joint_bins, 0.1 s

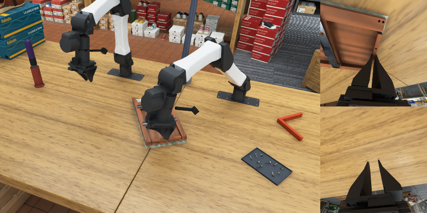R joints -8 1 104 63 89 -4, 340 -340 114, 20 -2 -98, 7 100 0, 23. L joints 28 49 52 67 85 -27, 486 79 37, 12 -16 -98, 83 56 1, 7. Camera 1211 289 725, -77 -26 -59, -34 94 3

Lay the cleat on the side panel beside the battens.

128 128 128 128 128 128 77 128 128 128 128 128 128 0
